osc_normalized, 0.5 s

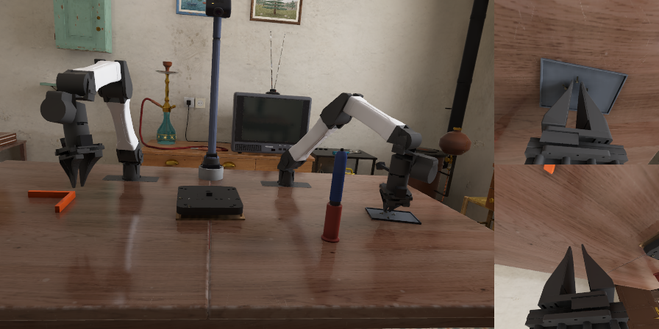R 471 -344 105, 22 19 -96, -68 74 -1, 18. L 359 571 21, -13 6 -99, 21 98 4, 13. Camera 1360 -9 386, -97 11 -23, 10 99 7

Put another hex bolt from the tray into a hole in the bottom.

[0.000, 0.000, 0.000, 0.000, 0.000, 0.000, 0.52, 0.011, 0.001, -0.028, -0.040, 0.004, 0.010, 0.65]
